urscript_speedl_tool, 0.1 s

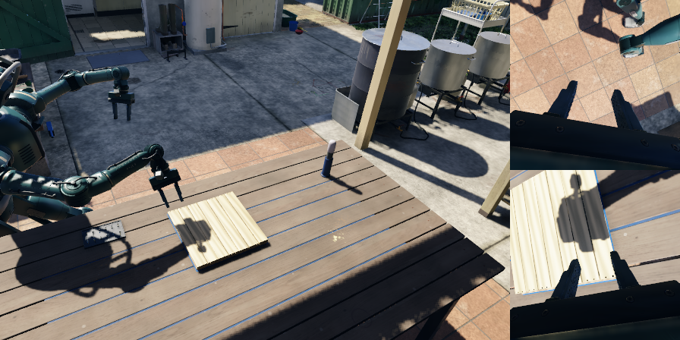R -258 1005 1074, 37 85 -37, -87 17 -47, 47. L -587 931 1570, -4 96 -29, -99 0 14, 54. Base. Camera 1104, 4 61 79, 100 -6 0

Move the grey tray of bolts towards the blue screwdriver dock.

speedl(in_tool([0.000, 0.000, 0.000, 0.00, 0.00, 0.00]), a=5) # right
rq_move(145) # right
speedl(in_tool([0.000, 0.000, 0.000, 0.00, 0.00, 0.00]), a=5) # left
rq_move(129) # left
set_base([0.039, 0.058, -0.07])
